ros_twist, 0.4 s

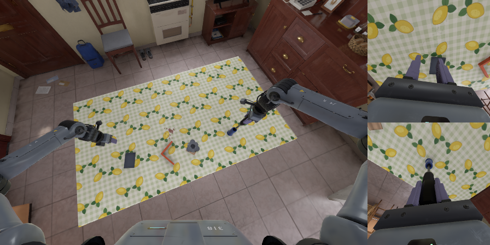R 503 -383 300, 0 0 -100, 93 -36 0, 31. L 396 486 169, 2 -4 -100, -3 -100 4, 40. Base. Head 0 69. Camera 216 0 985, 36 0 -93, 0 -100 0

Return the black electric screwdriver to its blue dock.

right_twist: {linear: {x: 0.000, y: 0.000, z: 0.000}, angular: {x: 0.00, y: 0.00, z: 0.00}}
right_gripper: {position: 0.000}
left_twist: {linear: {x: 0.006, y: 0.031, z: 0.010}, angular: {x: 0.07, y: 0.05, z: 0.06}}
left_gripper: {position: 0.040}
cmd_vel: {linear: {x: 0.000, y: 0.000}, angular: {z: 0.000}}
head: {pan: 0.00, tilt: 0.00}
